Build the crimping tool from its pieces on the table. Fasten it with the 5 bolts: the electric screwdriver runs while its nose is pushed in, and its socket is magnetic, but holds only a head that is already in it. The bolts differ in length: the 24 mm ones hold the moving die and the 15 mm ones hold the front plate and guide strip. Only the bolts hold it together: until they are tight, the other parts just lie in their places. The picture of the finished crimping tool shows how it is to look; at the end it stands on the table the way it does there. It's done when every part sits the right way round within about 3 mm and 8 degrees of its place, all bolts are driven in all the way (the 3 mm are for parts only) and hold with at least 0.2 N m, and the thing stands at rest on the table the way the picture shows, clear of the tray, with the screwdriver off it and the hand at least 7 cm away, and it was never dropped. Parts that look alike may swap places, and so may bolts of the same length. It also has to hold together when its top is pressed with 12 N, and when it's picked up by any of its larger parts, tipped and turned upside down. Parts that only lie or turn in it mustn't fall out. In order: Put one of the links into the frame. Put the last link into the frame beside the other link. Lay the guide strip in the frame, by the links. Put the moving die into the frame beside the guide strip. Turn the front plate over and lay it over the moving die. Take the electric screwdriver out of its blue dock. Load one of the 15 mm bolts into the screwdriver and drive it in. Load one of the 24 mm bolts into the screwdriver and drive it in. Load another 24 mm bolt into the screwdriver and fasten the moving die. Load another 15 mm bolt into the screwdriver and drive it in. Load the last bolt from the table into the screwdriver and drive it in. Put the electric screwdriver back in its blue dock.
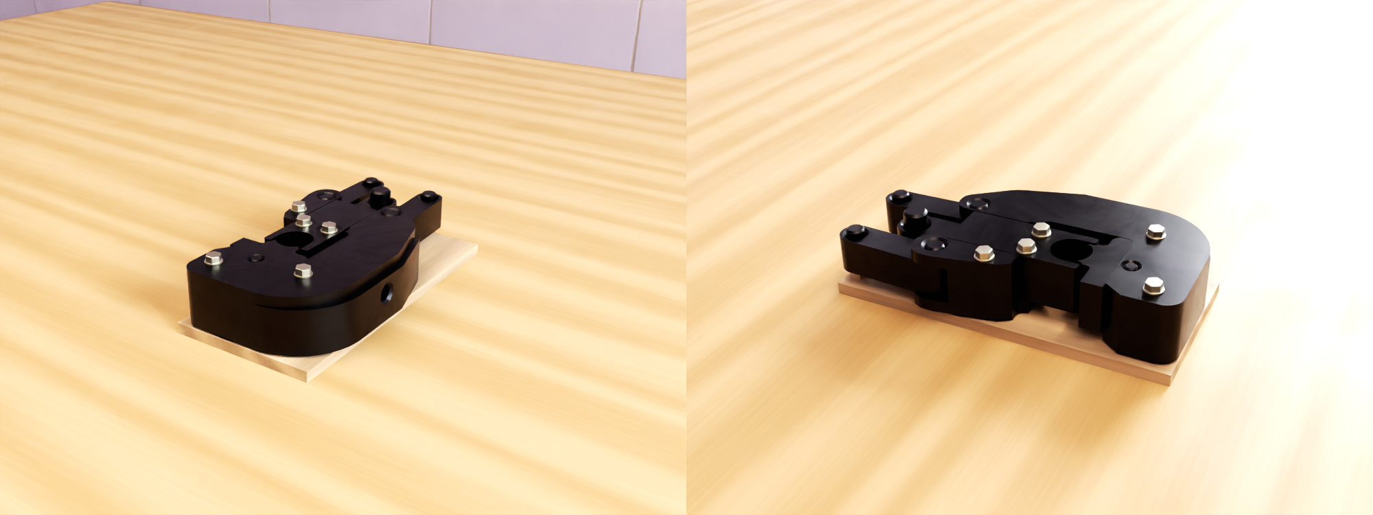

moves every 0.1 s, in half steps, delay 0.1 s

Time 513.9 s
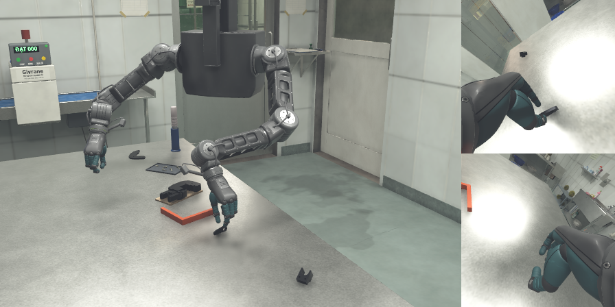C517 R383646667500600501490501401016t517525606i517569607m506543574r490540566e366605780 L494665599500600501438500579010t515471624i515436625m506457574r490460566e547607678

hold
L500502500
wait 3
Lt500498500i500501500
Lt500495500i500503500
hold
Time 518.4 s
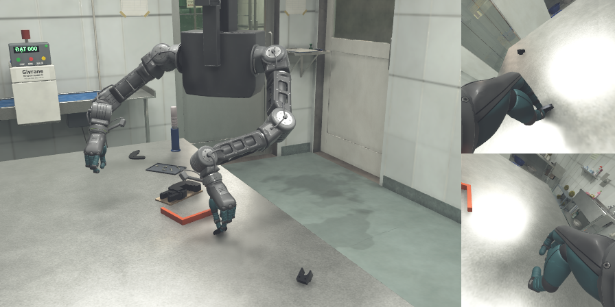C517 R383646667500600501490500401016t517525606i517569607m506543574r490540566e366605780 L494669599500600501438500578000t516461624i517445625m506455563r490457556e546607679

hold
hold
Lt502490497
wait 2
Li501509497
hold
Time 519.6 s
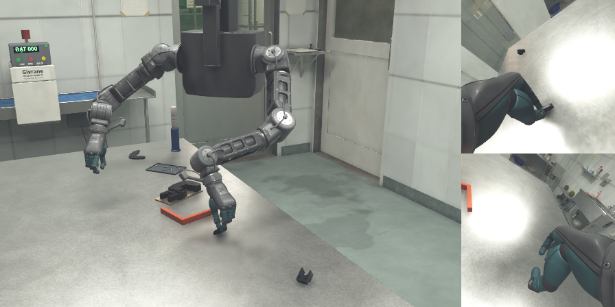C517 R383646667500600501490500401020t518523610i516573614m506543579r490540566e366605780 L494669599500600501438500578000t516461624i516445625m506455563r490457556e546607679

Rt499472506i505520504m501558533 Lt501490497
Rt498484500m501538514
Rt498493498i503503499m501521501 Li502510496
Rm500509499
hold
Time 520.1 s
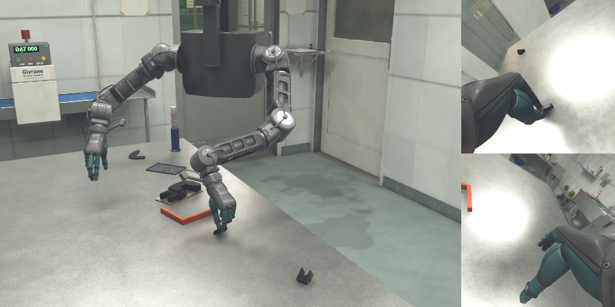C517 R383646667500600501490500401096t517489624i522603625m506600626r490540566e366605780 L494669599500600501438500578000t516461624i516445625m506455563r490457556e546607679

Ri501504499
hold
hold
hold
hold
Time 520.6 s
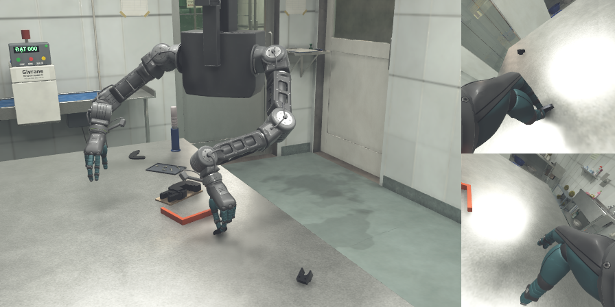C517 R383646667500600501490500401096t515488623i524605625m506606625r490540566e366605780 L494669599500600501438500578000t516461624i517445625m506455563r490457556e546607679

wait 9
Lt502490497
hold
hold
hold
hold
hold
R502500501t500502501i500499500m500498500 L500496500
R507498504504498498500 L502478501
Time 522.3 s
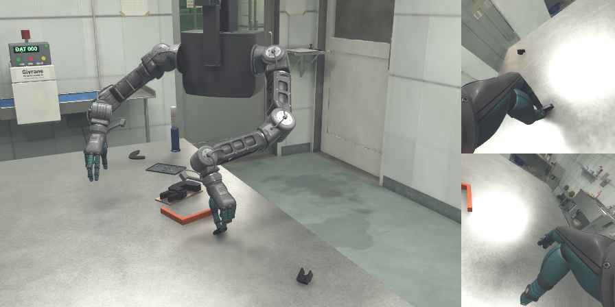C517 R383646667500600501490500401096t515488623i524605625m506606625r490540566e366605780 L494669599500600501438500578000t516461624i517445625m506455563r490457556e546607679

R515496508505496497500t500505501i500497500m500495500 L500458506499502502500
R523494510507494495500t500509502i500501500m500498501 L493446520496506505500t502489496e540496497
R530494518511492494500t500514503i500499500m500496501r500500498 L484448542491512508500
R534492522515490492500t500523502i500494501m500491501r500500497 L476464567485518514500
R538490523518490492500t500521501i500493501m500491500r500500497 L472480584483522517500
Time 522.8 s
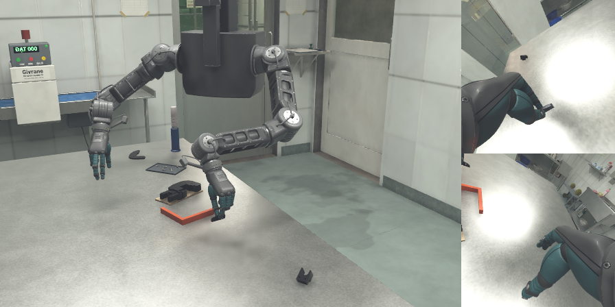C517 R388644670503600506494507400088t515497625i523599626m506602626r490540565e366604779 L492658603497600496442501581000t516461624i517445625m506455563r490457556e554607679

R540492521518490492500t501523499i500492501m500489500r500500497 L469486590481524518500t501490497
R540492521516488490500t501514498i500496499m500492499r500500497 L468488589481526518500
R541492523516488490500t501518494i500489497m500481497r500500497 L469486587481526518500e557510532
R540490524516488490500t499483499i501501497m500497500r500500505 L469486587481526518500
R541490523516488490500i501505497 L470486586480526520500
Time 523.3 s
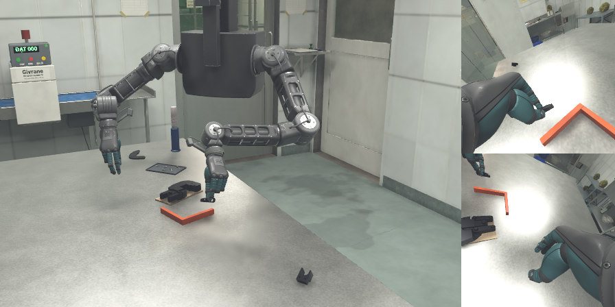C517 R399642677510597522506522403040t516528624i523582628m506584625r490540560e366604775 L483653626478596482461509592000t516461624i517445625m506455563r490457556e571613688

R543492524518490492500t499484501i501502499m500501501 L468488589480526520500t502490496
R543494524518490492500t500493500i500502500m500502500 L468488589481524518500e535506530
R543494524516488490500i500501500 L468490589481524518500
R541494523516488490500t500497500 L469490587481526518500
R543494524516488490500 L469492587481526518500
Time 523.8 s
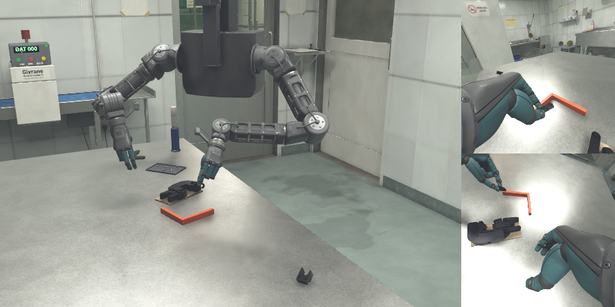C517 R411640684515591538518536408061t515509625i524585626m506585626r490540566e368605771 L474649650456585472481521596000t516461624i517445625m506455563r490457556e581615697

R541494523516490490500 L466490585480526520500e517508526
R541492523518490492500 L463488585480526520500
R543492524518488492500 L463486585480526520500t501490497
R546490524516488490500 L463488585480524520500e504512522
R546492524516490490500 L466488582480524520500
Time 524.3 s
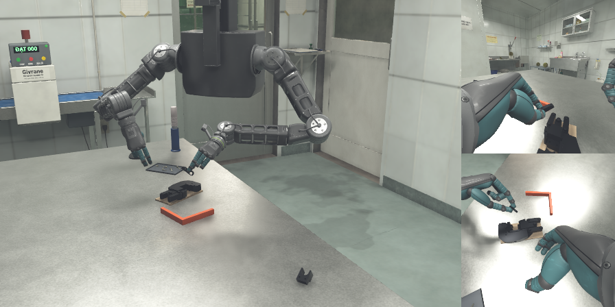C517 R423637691517582554531547418063t515508625i524586625m506586625r490540566e371607765 L464645674435570471499537593000t516461624i517445625m506455563r490457556e586618705

R541492523516490490500 L467486580480526517500
R540492521516488490500 L467488583480526517500
R538494520516490490500 L468492586480526520500e491514516
R534498519514492493500 L469494584481526518500
R528498517511492494500e502496489 L471492576483522517500
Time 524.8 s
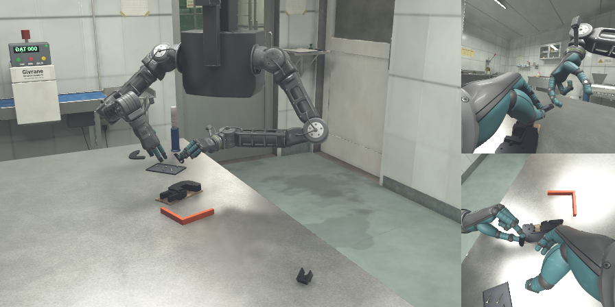C517 R434635698518571568544556429063t515508625i524586625m506586625r490540566e376609760 L454641697418553477512555582000t516461624i517445625m506455563r490457556e585622710

R521498513507494495500 L477492560487518512500
R510498506505498497500e494488492 L484494539492512509500
R506498502 L493496518496506505500
L499500504499502502500
R500500500 L501500498
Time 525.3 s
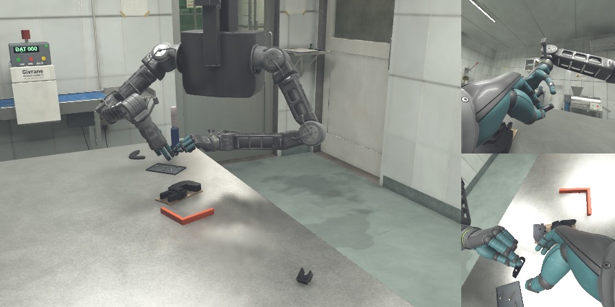C517 R439634701518566573549558435063t515508625i524586625m506586625r490540566e375608758 L449639711411542484517565574000t516461624i517445625m506455563r490457556e582624712

hold
hold
R500500500
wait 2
Li501509497
hold
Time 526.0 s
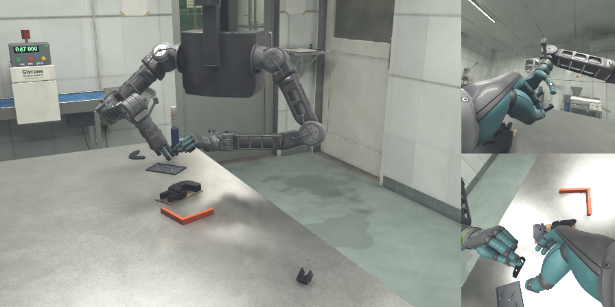C517 R439634701518566573549558435063t515508625i524586625m506586625r490540566e375608758 L449639711410541484517565574000t516461624i517445625m506455563r490457556e582624712

hold
hold
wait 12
Li502510496
hold
hold
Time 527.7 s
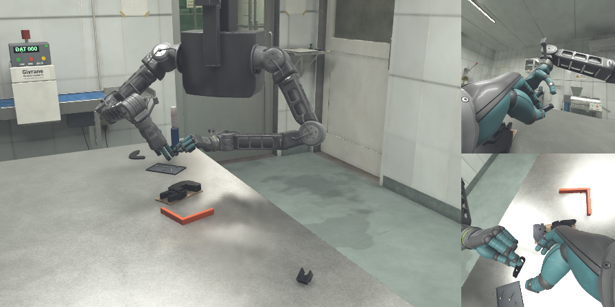C517 R439634701518566573549558435063t515508625i524586625m506586625r490540566e375608758 L449639711410541484517565574000t516461624i517445625m506455563r490457556e582624712

hold
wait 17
Li501509497
hold
hold
hold
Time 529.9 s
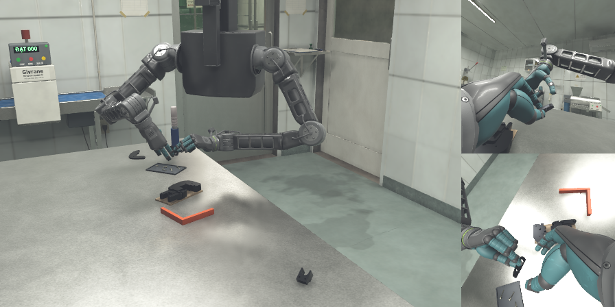C517 R439634701518566573549558435063t515508625i524586625m506586625r490540566e375608758 L449639711410541484517565574000t516461624i516445625m506455563r490457556e582624712

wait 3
R503500503
R511504512500500497500
R519508524500502494500
R522514535499504492500
R521518540499504492500
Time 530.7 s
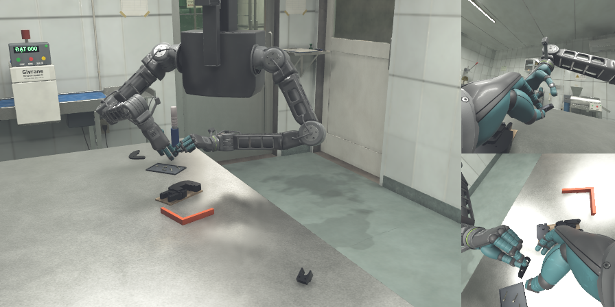C517 R442635704520566572550557434063t515508625i524586625m506586625r490540566e375609760 L449639711410542484517565574000t516461624i516445625m506455563r490457556e582624712

R514518533500502494500
R507514522
R502508510501500498500
hold
hold
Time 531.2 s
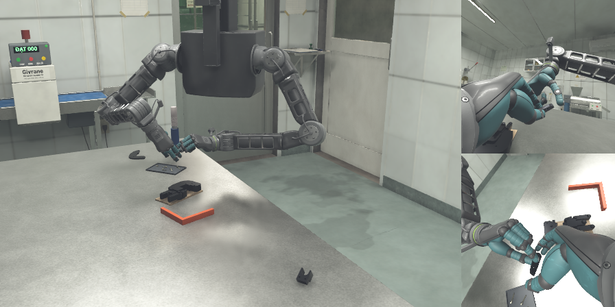C517 R445639711524565572551555434063t515508625i524586625m506586625r490540566e374611767 L449639711410542484517565574000t516461624i516445625m506455563r490457556e582624712

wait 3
Rt500505500i500495500m500495500
hold
Rt500505500i500495500m500495500
Rt500504500i500495500m500495500
Rt500504500i500495500m500495500
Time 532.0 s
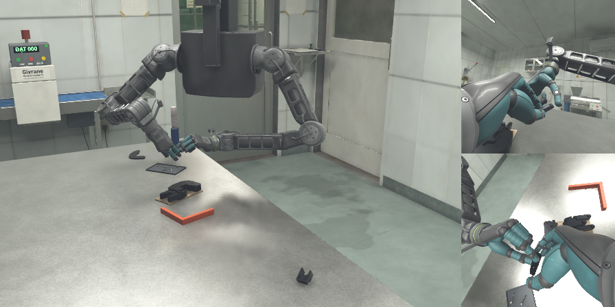C517 R445639710524565572551555434052t515513625i524580625m506580626r490540566e374611767 L449639711410541484517565574000t516461624i516445625m506455563r490457556e582624712

Rt500504500i500495500m500495500
Rt500504500i500501500m500495500
Rt500504500i500501500m500494500
Rt500502500i500498500m500499500
Rt500506499i500495499m500497498r500500498
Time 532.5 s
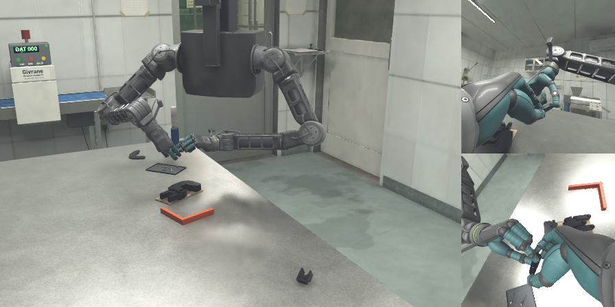C517 R445639710524565572551555434045t515517625i524579626m506575626r490540566e374611767 L449639711410541484517565574000t516461624i516445625m506455563r490457556e582624712

Rt500509498i499493499m500496498r500500497
hold
Rt501510499i499493500m501495499r500500497
Rr500500497
Ri499493499
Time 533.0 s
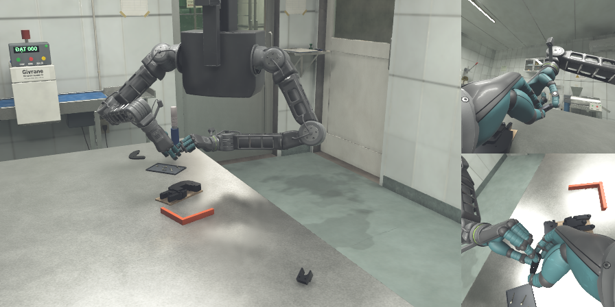C517 R445639710524565572551555434043t515518624i524577626m506574625r490540562e374611767 L449639711410541484517565574000t516461624i516445625m506455563r490457556e582624712

Rm500495499r500500497
hold
Rr500501497
hold
Rr500501498
Rr500501498 Lt500490496
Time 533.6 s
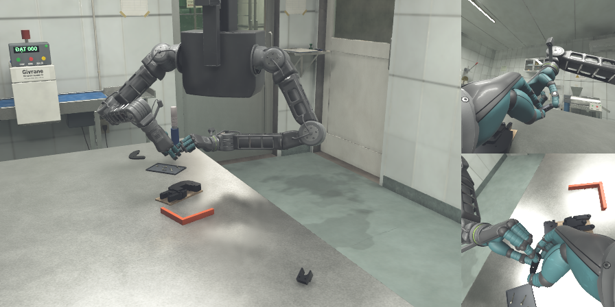C517 R445639710524565572551555434043t515518624i524577625m506574625r490542557e374611767 L449639711410541484517565574000t516461624i516445625m506455563r490457556e582624712

Lt500492497i501509497
Rr500501499 Lt500497499i500504499
Lt500501500i500499500
Rr500501500 Lt500503500i500497500
Lt500504500i500495500
Lt500506500i499494500m500501504r500501504
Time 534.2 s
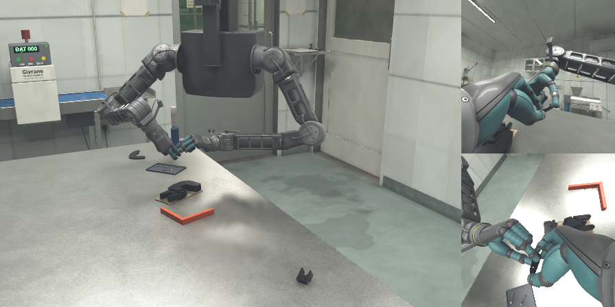C517 R445639710524565572551555434043t515518625i524577625m506574625r490543556e374611767 L449639711410541484517565574000t516463624i516443625m506455563r490457556e582624712

Lt499505500i499496500r500502506
Lm500501508r500503507
Lt499503500i499498500r500501505
Lr500500504
Rt502510498 Li500499500m500500502
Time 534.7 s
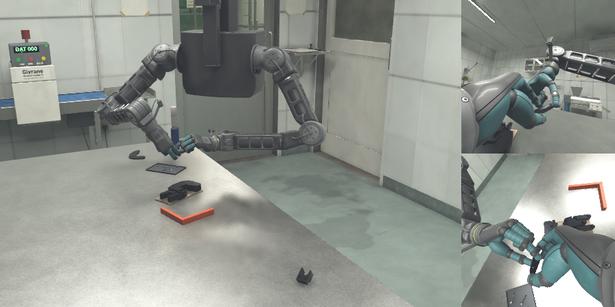C517 R445639710524565572551555434043t515518625i524577625m506574625r490543556e374611767 L449639711410542484517565574007t515469624i515437625m506457571r490460564e582624712

L511494502m500500502
L527486505m500500502
L546478508m500500502
Rt500510499m500496499 L556474509
L549478508
